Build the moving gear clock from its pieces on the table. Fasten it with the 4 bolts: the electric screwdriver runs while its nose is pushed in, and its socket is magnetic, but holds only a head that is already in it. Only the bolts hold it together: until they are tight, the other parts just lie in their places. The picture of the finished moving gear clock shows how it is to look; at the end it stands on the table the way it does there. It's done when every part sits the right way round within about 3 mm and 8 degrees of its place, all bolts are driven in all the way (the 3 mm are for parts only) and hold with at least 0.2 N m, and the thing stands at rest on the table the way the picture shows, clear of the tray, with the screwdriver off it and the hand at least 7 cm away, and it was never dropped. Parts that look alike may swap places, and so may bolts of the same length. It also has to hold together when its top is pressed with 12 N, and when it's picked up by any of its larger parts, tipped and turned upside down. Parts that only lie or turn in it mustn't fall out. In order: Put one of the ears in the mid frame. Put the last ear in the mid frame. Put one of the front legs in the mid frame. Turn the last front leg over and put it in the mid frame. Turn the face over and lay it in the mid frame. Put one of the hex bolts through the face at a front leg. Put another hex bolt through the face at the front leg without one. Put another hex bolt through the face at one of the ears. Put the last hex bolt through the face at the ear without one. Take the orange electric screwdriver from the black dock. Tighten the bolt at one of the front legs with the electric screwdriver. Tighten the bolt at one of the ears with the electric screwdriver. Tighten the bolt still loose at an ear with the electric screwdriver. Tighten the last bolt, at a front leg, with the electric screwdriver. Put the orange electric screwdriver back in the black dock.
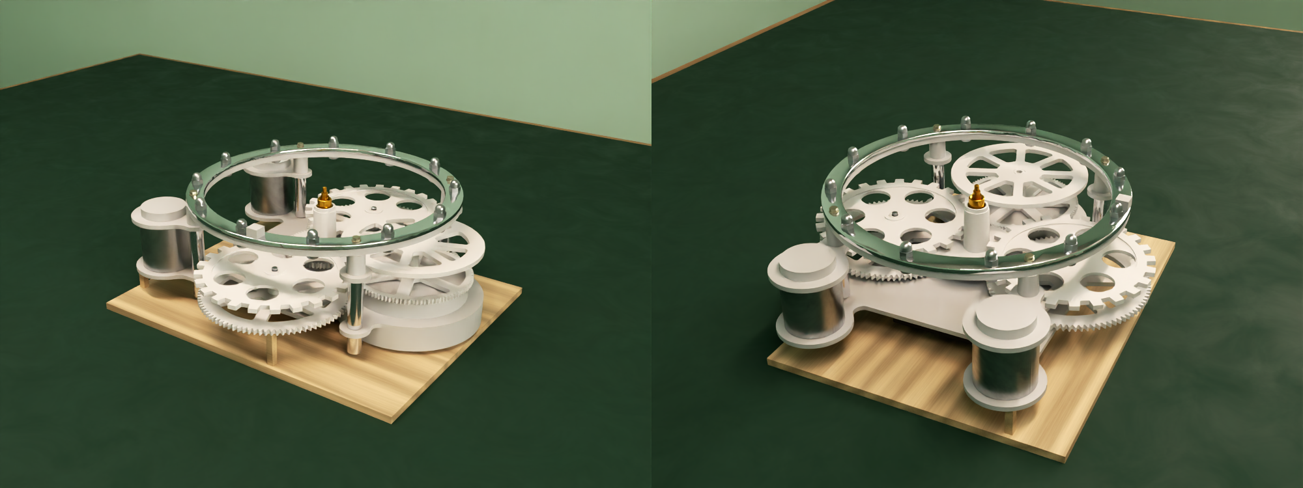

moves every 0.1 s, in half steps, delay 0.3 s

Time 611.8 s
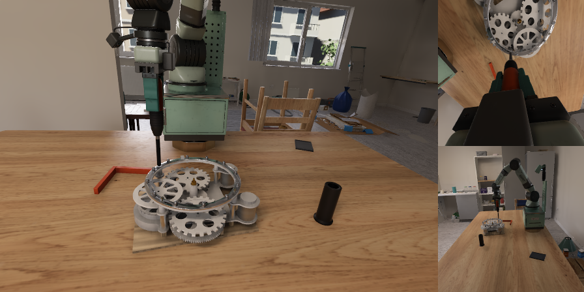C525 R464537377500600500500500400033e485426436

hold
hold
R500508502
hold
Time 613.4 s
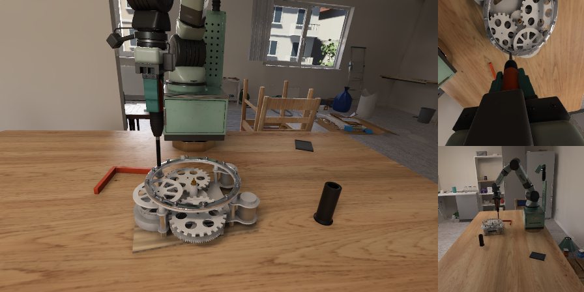C525 R464537377500600500501500400033e485426436

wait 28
R500500500
R502486500
R504472497
R503462496
R502458486
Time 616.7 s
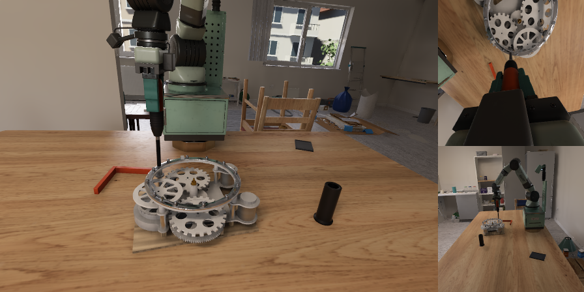C525 R464537377500600500500500400033e485426436

R510462466
R519470445e519516475
R527484428
R529492415
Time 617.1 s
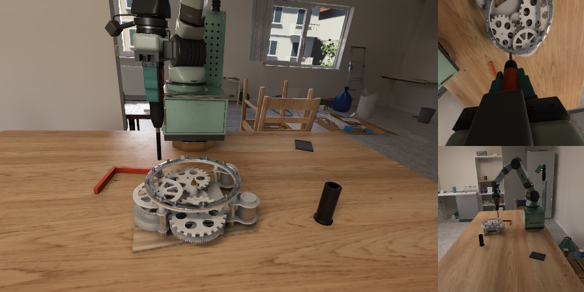C525 R465530375500600500500500400033e484424439

R527498412
R525504414
R522510424
R518516441e514540456
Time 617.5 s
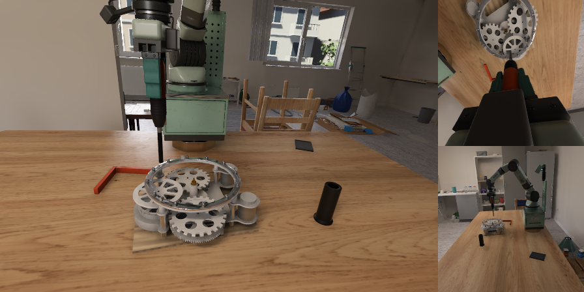C525 R470526361500600501500501400033e489430431

R513524458
R505526475
R500520488
R499514496
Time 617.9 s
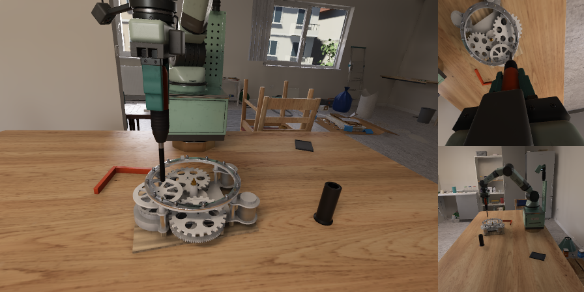C525 R475528344500600501500501400033e491440418

hold
hold
hold
hold
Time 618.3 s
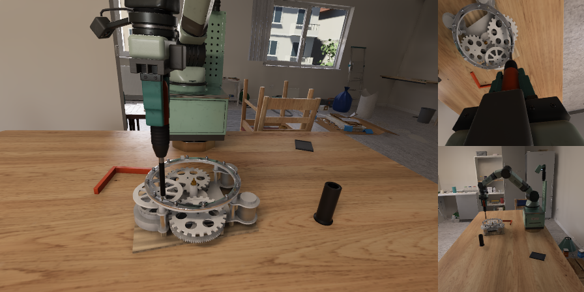C525 R475533341500600500500500400033e492444415

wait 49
R500500498
R500502498
R500504500
R500504500
hold
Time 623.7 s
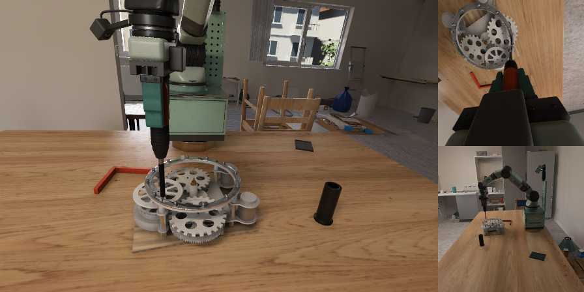C525 R475534341500600500500500400033e492444414

hold
hold
hold
hold
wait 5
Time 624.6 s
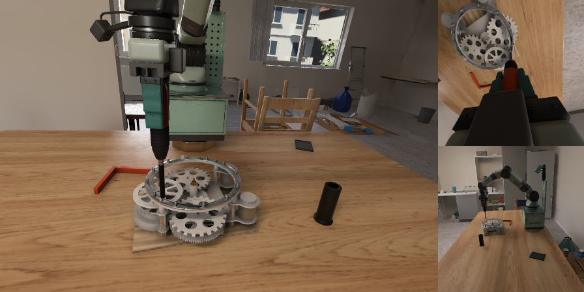C525 R475534341500600500500500400033e492444414

hold
hold
hold
hold
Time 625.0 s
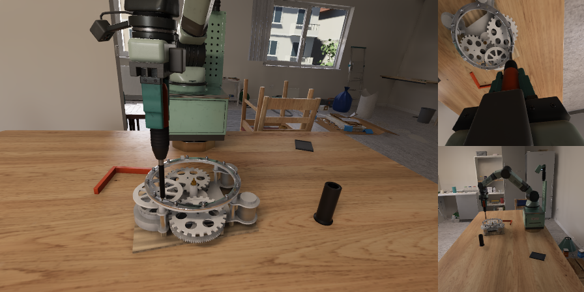C525 R475534341500600500500500400033e492444414

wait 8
R500502500
R498500498
hold
R498500498
hold
hold
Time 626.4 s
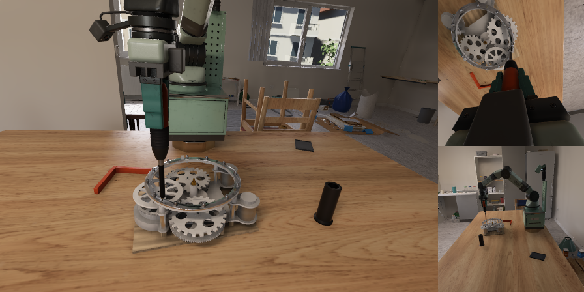C525 R475534341500600501500501400033e492444414

hold
hold
hold
hold
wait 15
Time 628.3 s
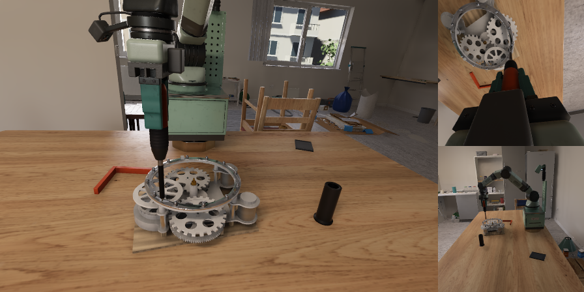C525 R475534340500600501500501400033e492444414

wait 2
R500502500
R500506498
R500508498
R500510500
R498512500498500500500
R498512500
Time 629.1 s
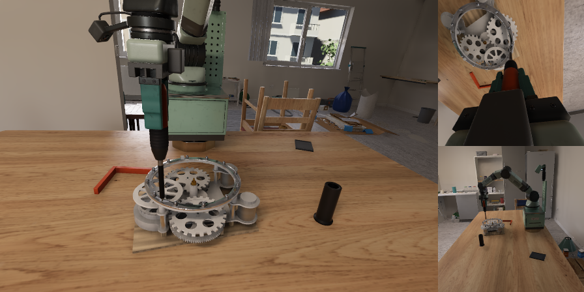C525 R475535340500600501500501400033e492444414

hold
hold
hold
hold
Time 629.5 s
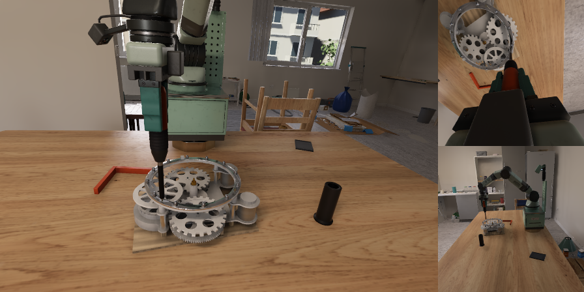C525 R475535340500600501501501400033e491445413

R502506500
hold
R500506500
hold
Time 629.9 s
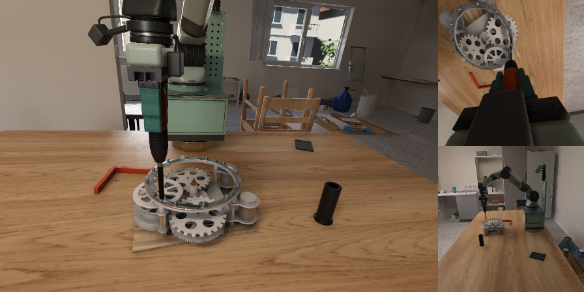C525 R475536340500600501501501400033e491445413

hold
hold
R500508500
hold
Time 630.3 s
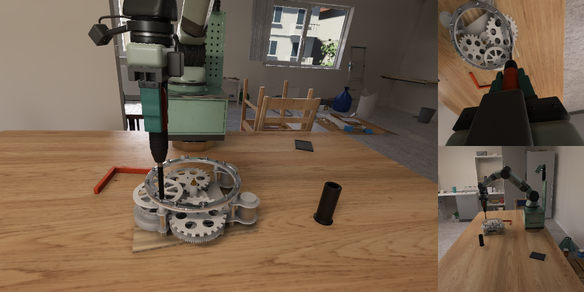C525 R475536340500600501501501400033e492445413

hold
hold
hold
hold
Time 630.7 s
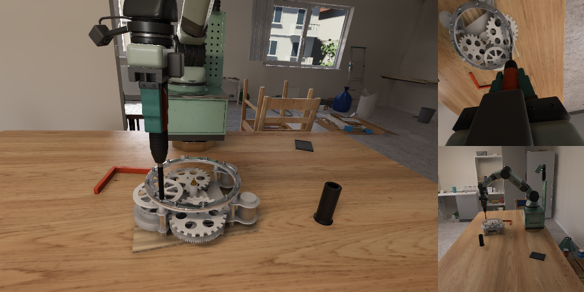C525 R475536340500600501501501400033e492445413

hold
hold
hold
hold
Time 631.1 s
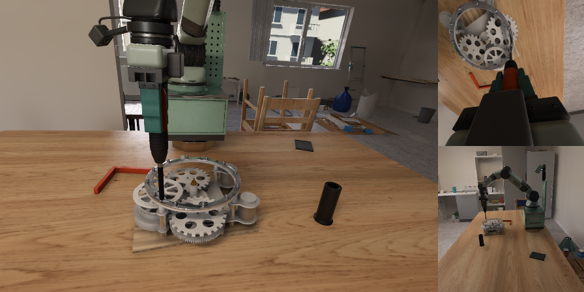C525 R475536340500600501501501400033e492445413

R500508500
hold
hold
hold
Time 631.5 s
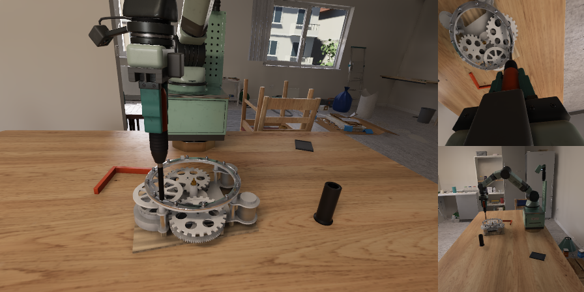C525 R475536340500600501501501400033e492445413

hold
hold
hold
hold
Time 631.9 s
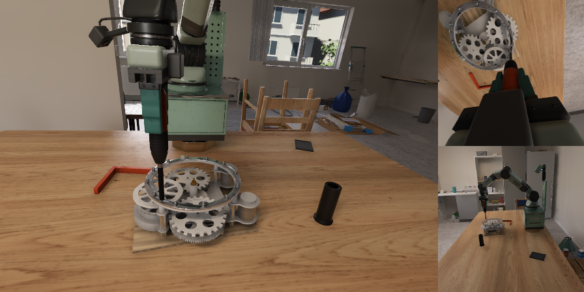C525 R475536340500600501501501400033e492445413

hold
hold
R500508500
hold
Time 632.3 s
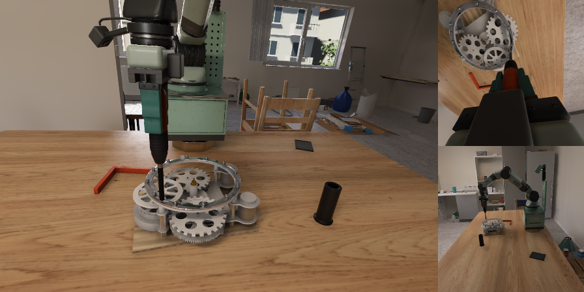C525 R475536340500600501501501400033e492445413

hold
hold
hold
hold
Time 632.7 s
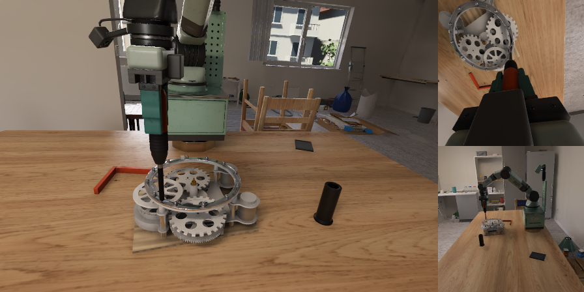C525 R475537340500600501501501400033e492445413

R500508500
hold
hold
hold
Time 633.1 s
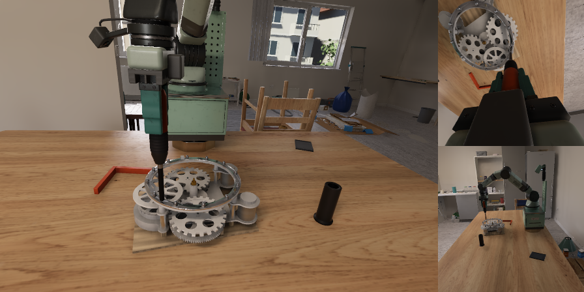C525 R475537340500600501501501400033e492445413

hold
hold
hold
hold
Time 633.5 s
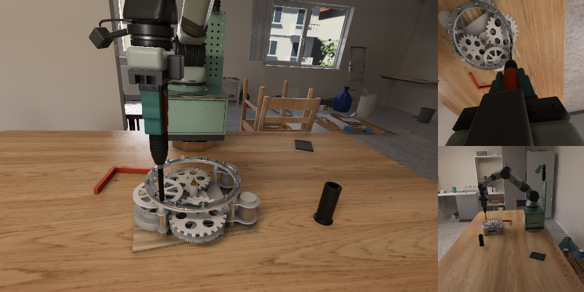C525 R475537340500600501501501400033e492445413

hold
hold
hold
hold
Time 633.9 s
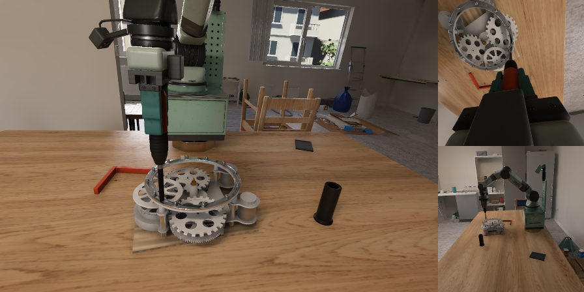C525 R475537340500600501501501400033e492445413

hold
hold
hold
hold
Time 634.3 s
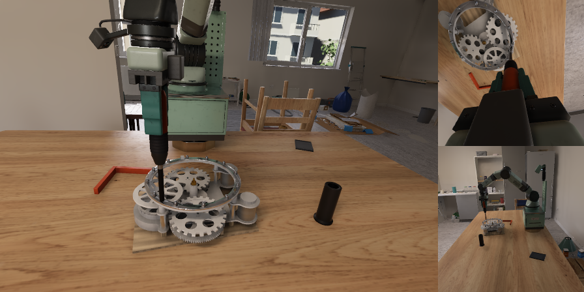C525 R475537340500600501501501400033e492445413

hold
hold
hold
hold
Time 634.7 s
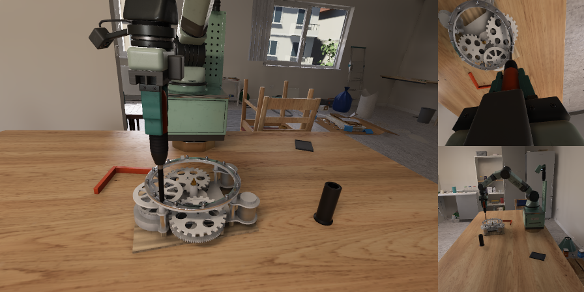C525 R475537340500600501501501400033e492445413

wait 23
R500502500
R500490500
R500474500
R504460501
R513456506
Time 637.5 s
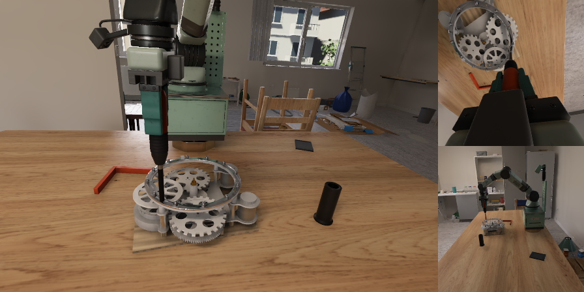C525 R475537340500600501501501400033e492445413

R536462511
R558466514e528486527
R575476520
R582484527
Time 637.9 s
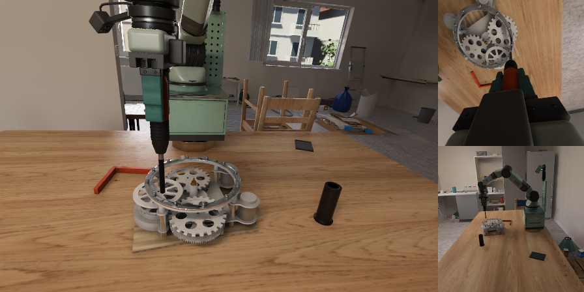C525 R476530341500600500500500400033e491442416

R589494529
R591502528
R580510526e537502521
R570516523
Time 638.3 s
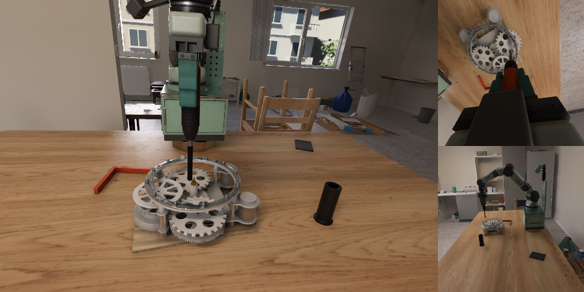C525 R491525345500600500500500400033e498439422

R550524515
R531526508
R515524504
R504518503
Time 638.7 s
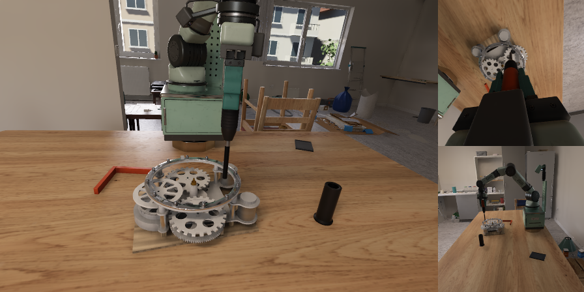C525 R508527351500600500500500400033e505439427

R500510502
R500502500
hold
hold
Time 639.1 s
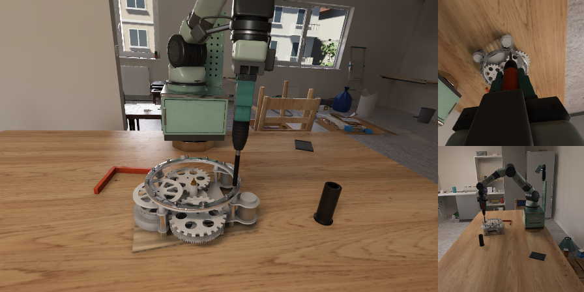C525 R513533352500600500500500400033e508440427

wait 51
R500500500
R502504498
R504506497
R502504500
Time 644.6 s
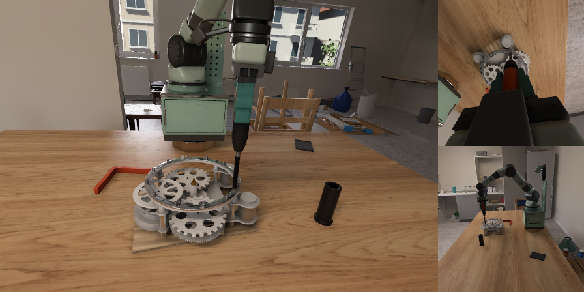C525 R513533352500600500500500400033e508440427

R500502500
hold
hold
hold
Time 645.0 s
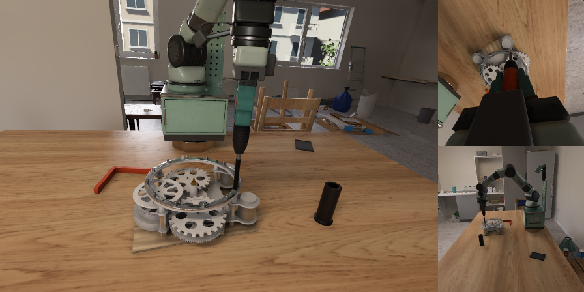C525 R513534352500600500500500400033e508441426

hold
hold
hold
hold
hold
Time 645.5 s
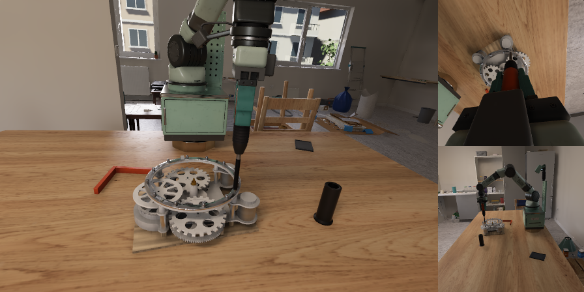C525 R513534352500600500500500400033e508441426

hold
hold
hold
hold
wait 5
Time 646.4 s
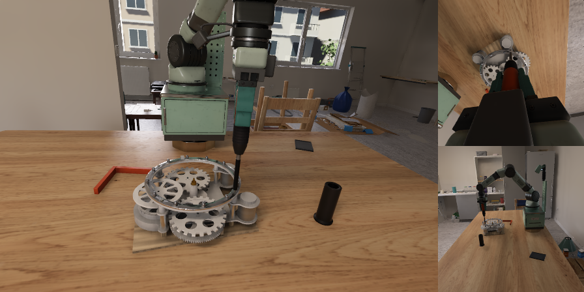C525 R513535352500600500500500400033e508441426

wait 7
R502502498
R502504498
R502506498
R500510498
hold
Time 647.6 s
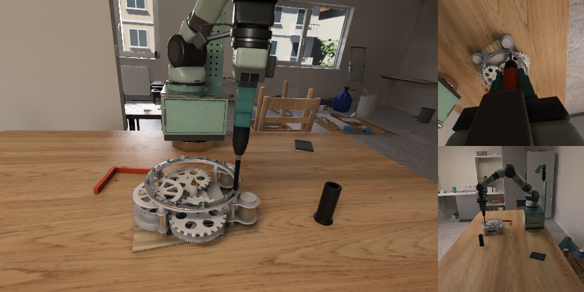C525 R513535352500600501500501400033e508442426

R502508500
hold
hold
hold
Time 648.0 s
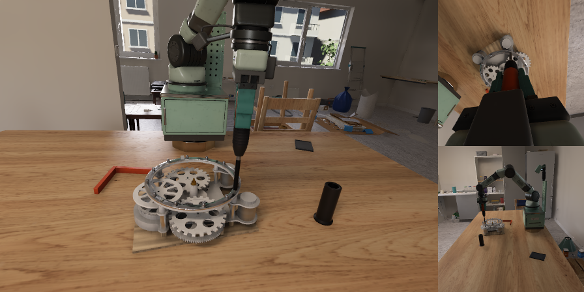C525 R513535352500600501500501400033e508442425

hold
R500508500
R498508500
hold
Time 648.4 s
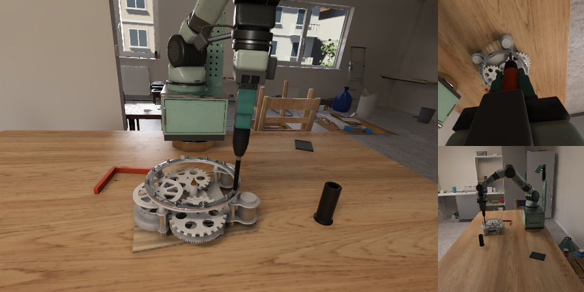C525 R513536352499600501501501400033e509442425

R498508498
R500508498
R500506498
hold
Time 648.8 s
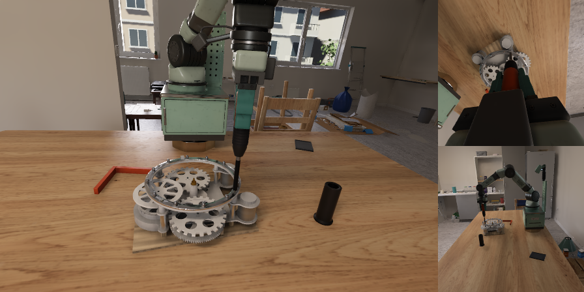C525 R513536352500600500501500400033e508442425

R500508500
hold
R500508500
hold
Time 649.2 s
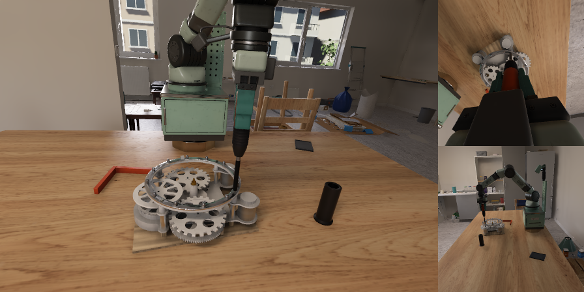C525 R513536352500600501500501400033e508442425

hold
hold
hold
hold
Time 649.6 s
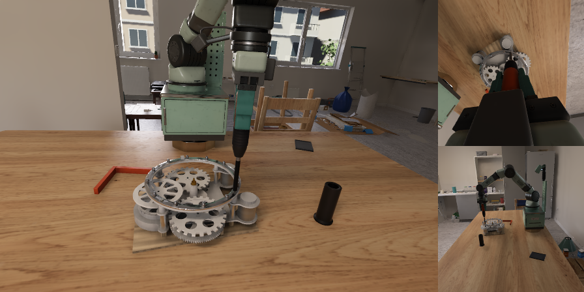C525 R513536352500600501500501400033e508442425

hold
hold
R500508498
hold
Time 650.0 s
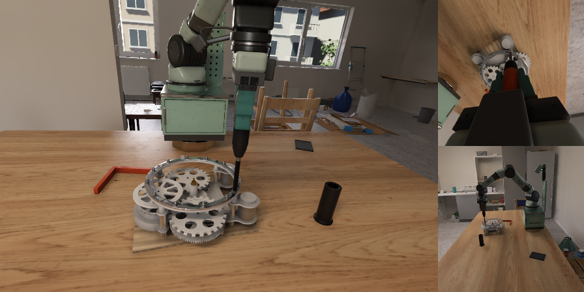C525 R513536352500600501500501400033e508442425

hold
hold
hold
hold
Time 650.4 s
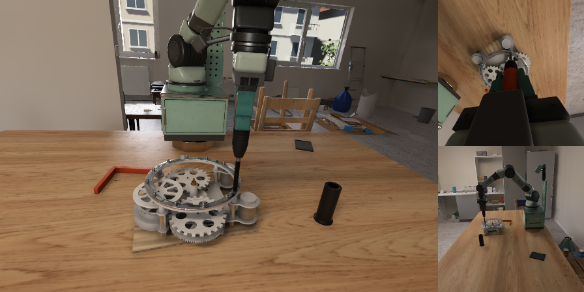C525 R513536352500600501500501400033e508442425

hold
hold
R500506502
hold
